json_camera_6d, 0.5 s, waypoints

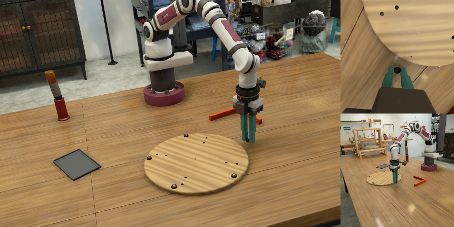R 242 75 1150, 11 89 45, -69 -25 67, 15. Camera 634, -10 -89 -45
{"arm": {"position": [0.242, 0.075, 1.150], "rotation": [-0.711, 0.385, -0.588, -0.694, -0.255, 0.673], "gripper": 0.015}}

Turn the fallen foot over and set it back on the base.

{"arm": {"position": [0.193, 0.073, 1.139], "rotation": [-0.711, 0.385, -0.588, -0.695, -0.255, 0.673], "gripper": 0.012}}
